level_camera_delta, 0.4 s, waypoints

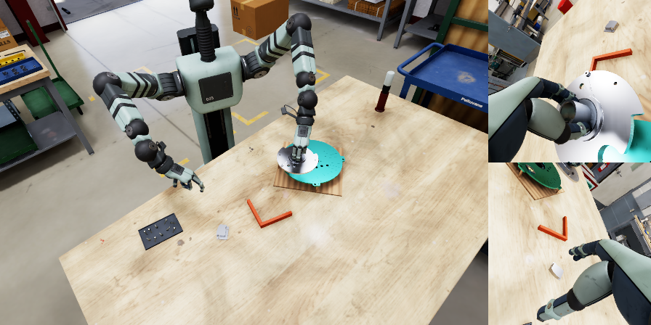R -252 806 669, 0 100 0, 98 0 -19, 81, tips 12 -10 103, 20 89 104, 5 89 105, -8 34 55. L 145 805 803, 0 100 0, 25 0 97, 27, tips 13 -18 104, 20 -57 105, 6 -58 105, -9 -36 47. Base. Camera 983, -5 72 69, 100 7 0

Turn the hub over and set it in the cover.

R497501499500500500500t500500500i500500500m500500500r500500499 L497497498500500500485t501479494i498512496m499509497r500501501 B499504512
